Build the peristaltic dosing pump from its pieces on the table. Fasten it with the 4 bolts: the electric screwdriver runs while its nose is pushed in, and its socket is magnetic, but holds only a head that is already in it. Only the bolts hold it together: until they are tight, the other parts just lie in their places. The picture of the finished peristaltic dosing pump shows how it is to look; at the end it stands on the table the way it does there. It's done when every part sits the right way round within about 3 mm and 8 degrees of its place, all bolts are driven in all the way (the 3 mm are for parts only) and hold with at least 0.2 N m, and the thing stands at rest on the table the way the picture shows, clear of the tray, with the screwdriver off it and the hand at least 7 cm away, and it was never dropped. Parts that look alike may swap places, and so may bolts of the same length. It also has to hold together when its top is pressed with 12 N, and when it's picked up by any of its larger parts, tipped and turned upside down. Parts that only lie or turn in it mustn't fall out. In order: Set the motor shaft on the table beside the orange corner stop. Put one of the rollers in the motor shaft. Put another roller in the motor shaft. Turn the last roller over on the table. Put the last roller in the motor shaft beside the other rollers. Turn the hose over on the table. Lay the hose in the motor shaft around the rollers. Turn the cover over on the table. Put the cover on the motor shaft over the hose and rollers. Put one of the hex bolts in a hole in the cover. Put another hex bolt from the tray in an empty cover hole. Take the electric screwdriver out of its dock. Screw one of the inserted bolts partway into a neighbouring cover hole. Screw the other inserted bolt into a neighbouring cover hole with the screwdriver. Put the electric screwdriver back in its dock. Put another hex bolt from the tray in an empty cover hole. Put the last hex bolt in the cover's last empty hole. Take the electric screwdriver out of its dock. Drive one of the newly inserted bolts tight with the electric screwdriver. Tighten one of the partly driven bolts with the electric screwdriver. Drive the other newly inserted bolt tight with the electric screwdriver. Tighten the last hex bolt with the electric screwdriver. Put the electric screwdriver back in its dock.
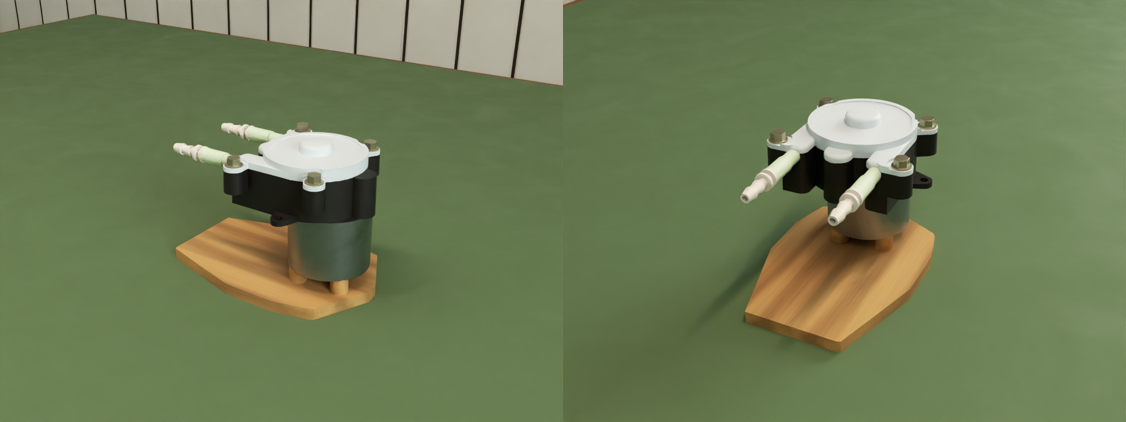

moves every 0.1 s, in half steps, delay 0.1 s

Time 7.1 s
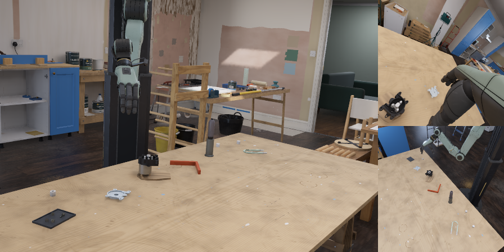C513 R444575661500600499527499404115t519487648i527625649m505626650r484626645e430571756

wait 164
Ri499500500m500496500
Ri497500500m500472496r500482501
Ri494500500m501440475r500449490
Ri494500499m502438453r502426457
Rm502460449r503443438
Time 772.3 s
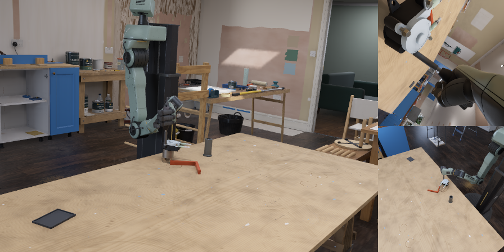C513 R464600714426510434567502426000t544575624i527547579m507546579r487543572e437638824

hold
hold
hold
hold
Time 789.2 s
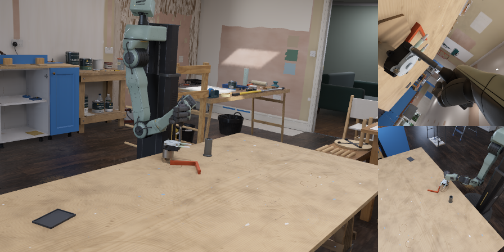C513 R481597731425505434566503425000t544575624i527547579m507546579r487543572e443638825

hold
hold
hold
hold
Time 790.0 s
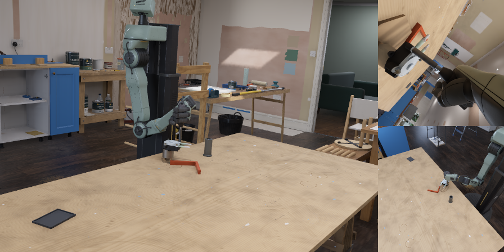C513 R481598731425505434566503425000t544575624i527547579m507546579r487543572e443638826

R496514499
R496512499
R494510498
R494512498
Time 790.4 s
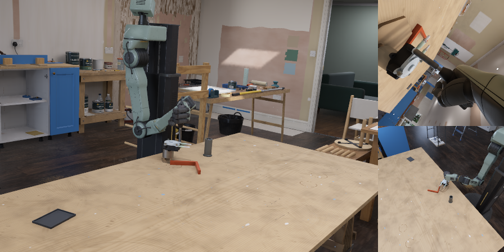C513 R481600730425507434566502425000t544575624i527547579m507546579r487543572e442638826

hold
R496512499m500510494r500508493
R499514497i502509490m500509495
hold
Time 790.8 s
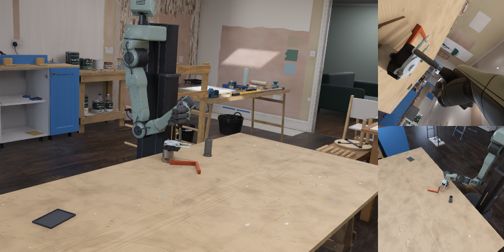C513 R480600730425508434566501425000t544575624i527547579m507546579r487543572e442638826

hold
hold
R498514499t499503498i501509490
hold
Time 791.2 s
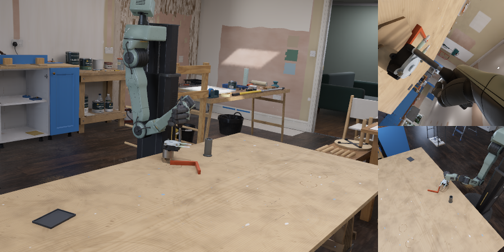C513 R480600730425509434566502425000t544575624i527547579m507546579r487543572e442638826

hold
R501514498
Rr499508493
hold
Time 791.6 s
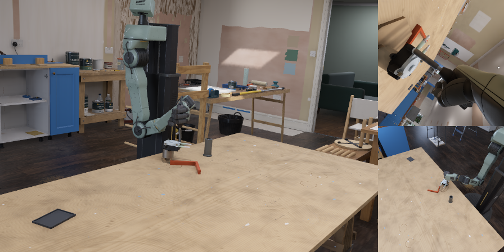C513 R480600730425509434566501425000t544575624i527547579m507546579r487543572e442638826

hold
hold
Ri501509490
hold
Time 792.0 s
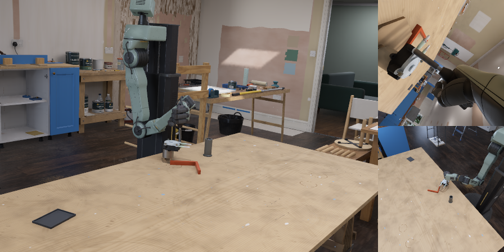C513 R480600730425509434566501425000t544575624i527547579m507546579r487543572e442638826

hold
hold
hold
hold
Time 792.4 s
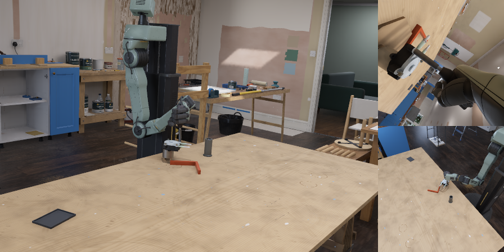C513 R480600730425509434566501425000t544575624i527547579m507546579r487543572e442638826

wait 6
Ri500509490
hold
hold
Ri501509490
hold
Rm499509494r500508493
hold
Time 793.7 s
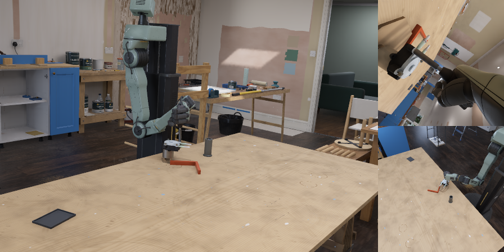C513 R480600730425509434566501425000t544575624i526547579m507546579r487543572e442638826

hold
hold
hold
Rm500509495
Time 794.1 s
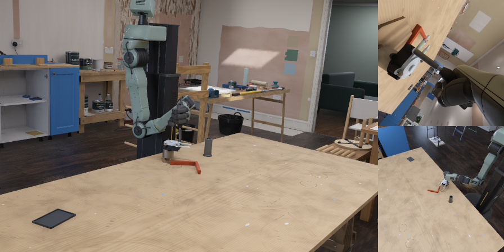C513 R480600730425509434566501425000t544575624i526547579m506546579r487543572e442638826

hold
hold
hold
hold
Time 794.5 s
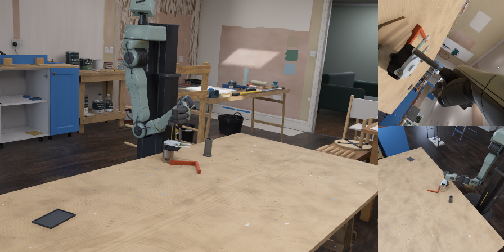C513 R480600730425509434566501425000t544575624i526547579m507546579r487543572e442638826

Rm501509495
hold
Ri502509490
hold
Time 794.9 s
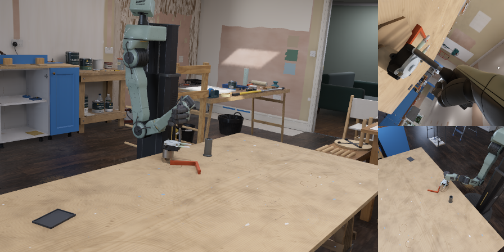C513 R480600730425509434566501425000t544575624i526547579m507546579r487543572e442638826

hold
R502510501
R505502504
R509490505i501509490
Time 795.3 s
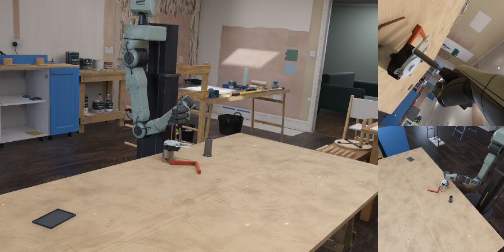C513 R480600730425509434566502425000t544575624i527547579m508546579r487543572e442638826

R507482505m499509495r499508493
R505478504
R502470505
R501476503
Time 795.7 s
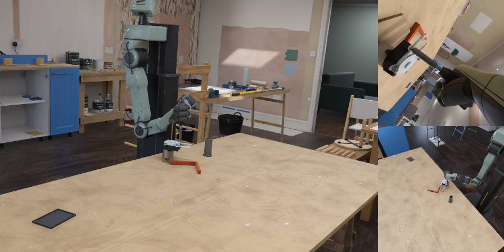C513 R482596731425505434566503425000t544575624i527547579m507546579r487543572e444638825

R500488500i500509490
hold
hold
hold
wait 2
